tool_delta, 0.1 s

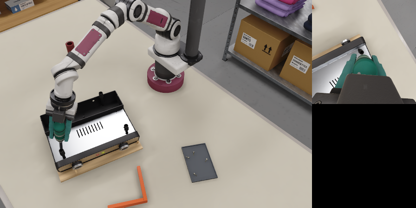R -296 776 527, -25 95 -17, -97 -24 7, 34. Camera 970, 1 76 65, 100 -1 0

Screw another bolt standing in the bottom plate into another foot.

R498501499501500500466
